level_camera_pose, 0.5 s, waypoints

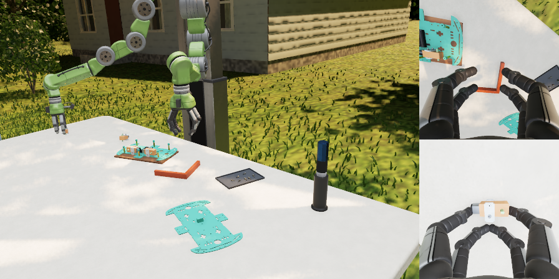R -819 531 1765, 2 100 -8, 30 -9 -95, 58, tips 18 -35 146, 18 38 146, -18 6 145, -18 -5 145. L -117 409 1280, 0 100 0, 96 0 -29, 43, tips 18 30 146, 18 -30 147, -18 -29 147, -18 29 147. Base. Camera 550, -2 33 94, 100 5 0
R295633691502600492530491405058t500500500i500500500m500500500r500500500 L471602570500600500596500471043t500500500i500500500m500500500r500500500 B500500500

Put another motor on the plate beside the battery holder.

R296628691502600492529491405043t500517497i500474494m500479489r500521489 L466602573494600505594508468044
